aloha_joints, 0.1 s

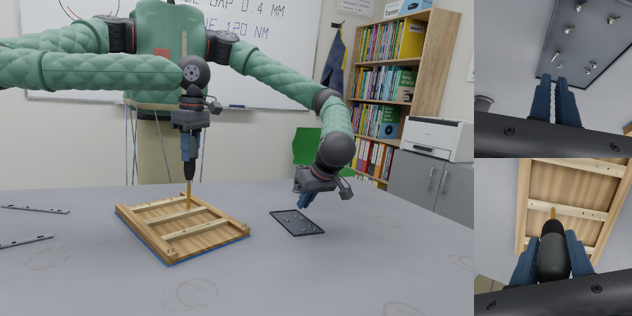R joints 70 31 -81 107 -108 93 29, 705 -12 183, 0 0 -100, 71 -71 0, 31. L joints 60 42 -74 79 87 -102 -139, 774 309 53, -47 -4 -88, 9 -100 0, 7. Torso joints 753. Camera 1452 -152 362, -91 33 -23, 33 94 7
[1.042, 0.731, -1.293, 1.385, 1.518, -1.777, -2.419, 0.07, 1.214, 0.532, -1.413, 1.868, -1.882, 1.627, 0.514, 0.28, 0.753]

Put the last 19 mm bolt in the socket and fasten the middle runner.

[1.042, 0.731, -1.293, 1.385, 1.518, -1.777, -2.420, 0.08, 1.214, 0.529, -1.414, 1.863, -1.878, 1.629, 0.514, 0.00, 0.753]
